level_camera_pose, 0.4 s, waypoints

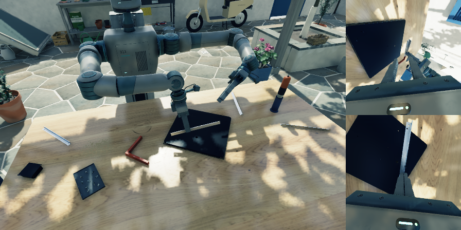R 56 639 649, 22 97 -12, 8 -14 -99, 1. L 235 562 789, -66 47 -59, 7 -74 -67, 39. Base. Camera 743, -2 64 76, 100 3 0
R514660412522597488508486401001 L559640447434547441507426433039 B500500500

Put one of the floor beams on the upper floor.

R513664408503600496474497403000
